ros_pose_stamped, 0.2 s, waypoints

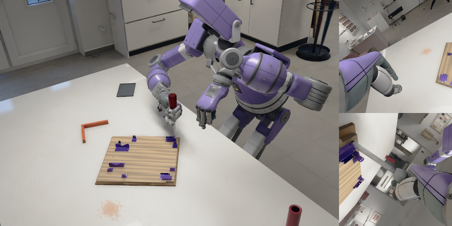R 444 29 151, 80 60 -4, -60 80 -2, 0, tips 35 64 102, 20 40 65, 5 40 64, -10 37 58. L 470 331 319, 0 0 -100, -97 -25 0, 5, tips 15 -32 124, 15 -62 125, 7 -44 74, -10 -41 66. Base. Camera 1052 1083 983, -43 -72 -55, -84 54 -6
right_pose: {position: {x: 0.4445, y: 0.0293, z: 0.1511}, orientation: {x: -0.238, y: 0.682, z: 0.212, w: 0.659}}
right_gripper: {position: 0.0000}
right_thumb: {thumb_x: 0.0349, thumb_y: 0.0644, thumb_z: 0.1021}
right_index: {index_x: 0.0205, index_y: 0.0404, index_z: 0.0650}
right_middle: {middle_x: 0.0050, middle_y: 0.0397, middle_z: 0.0644}
right_ring: {ring_x: -0.0101, ring_y: 0.0374, ring_z: 0.0581}
left_pose: {position: {x: 0.4704, y: 0.3310, z: 0.3187}, orientation: {x: 0.792, y: -0.611, z: 0.000, w: 0.000}}
left_gripper: {position: 0.0054}
left_thumb: {thumb_x: 0.0150, thumb_y: -0.0323, thumb_z: 0.1242}
left_index: {index_x: 0.0154, index_y: -0.0616, index_z: 0.1251}
left_middle: {middle_x: 0.0067, middle_y: -0.0438, middle_z: 0.0740}
left_ring: {ring_x: -0.0098, ring_y: -0.0405, ring_z: 0.0662}
base: {forward: 0.0000, left: 0.0000, turn_left: 0.000}

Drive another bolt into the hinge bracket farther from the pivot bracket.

right_pose: {position: {x: 0.4426, y: 0.0296, z: 0.1478}, orientation: {x: -0.239, y: 0.677, z: 0.211, w: 0.663}}
right_thumb: {thumb_x: 0.0345, thumb_y: 0.0645, thumb_z: 0.1020}
right_index: {index_x: 0.0214, index_y: 0.0472, index_z: 0.0587}
right_middle: {middle_x: 0.0050, middle_y: 0.0477, middle_z: 0.0594}
right_ring: {ring_x: -0.0108, ring_y: 0.0406, ring_z: 0.0554}
left_pose: {position: {x: 0.4708, y: 0.3306, z: 0.3191}, orientation: {x: 0.792, y: -0.611, z: 0.000, w: 0.000}}
left_thumb: {thumb_x: 0.0152, thumb_y: -0.0316, thumb_z: 0.1241}
left_middle: {middle_x: 0.0067, middle_y: -0.0437, middle_z: 0.0740}
left_ring: {ring_x: -0.0098, ring_y: -0.0406, ring_z: 0.0657}
base: {forward: -0.0001, left: 0.0000, turn_left: 0.000}
